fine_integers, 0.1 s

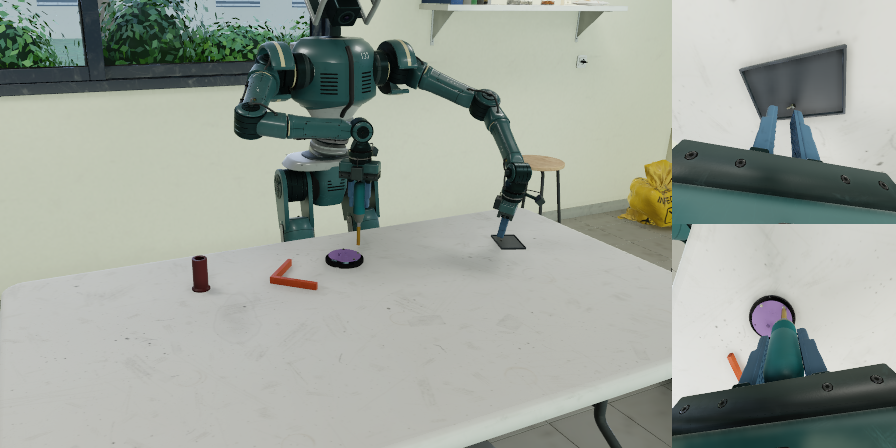R 411 -92 935, 0 0 -100, 63 77 0, 33. L 459 392 793, -21 -1 -98, 66 -74 -13, 18. Base. Camera 1942 -876 1491, -85 40 -34, 42 91 1
41073,-9213,93535,10544,29580,61,3308,45872,39158,79292,-28573,-11015,3118,1777,0,0,0

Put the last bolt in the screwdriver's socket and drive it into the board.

41060,-9208,93638,10542,29576,62,1529,46004,39151,79214,-27037,-14661,2166,1777,-1,-20,-1
